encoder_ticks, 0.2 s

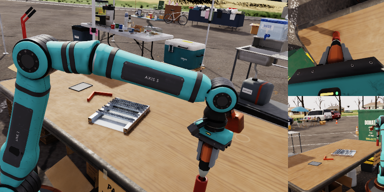R joints 59 11 88 1 81 -56, 428 -601 189, -1 0 -100, 4 100 0, 34. Base. Camera -182 -840 659, 70 59 -40, 67 -74 8
2715,2169,3052,2055,2972,1408,34,0,0,2048

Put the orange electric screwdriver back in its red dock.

2715,2169,3060,2056,2959,1409,24,0,0,2048
